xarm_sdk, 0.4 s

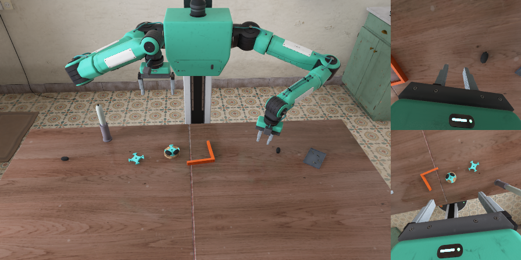R 473 -163 361, 0 0 -100, 0 -100 0, 110. L 466 310 83, -7 -10 -99, 32 94 -12, 38. Base. Camera 1443 -4 989, -76 -1 -65, 0 100 0
right.set_servo_cartesian([473.5, -163.4, 360.8, 179.9, 0.0, 0.0])
right.set_gripper_position(850)
left.set_servo_cartesian([465.6, 310.3, 82.5, -173.4, -2.1, 161.1])
left.set_gripper_position(290)
base.move(0.0, 0.0, 0.0)

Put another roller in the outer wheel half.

right.set_servo_cartesian([473.6, -163.3, 360.7, 179.9, 0.0, 0.0])
left.set_servo_cartesian([460.4, 387.7, 54.6, -178.5, -0.7, 166.3])
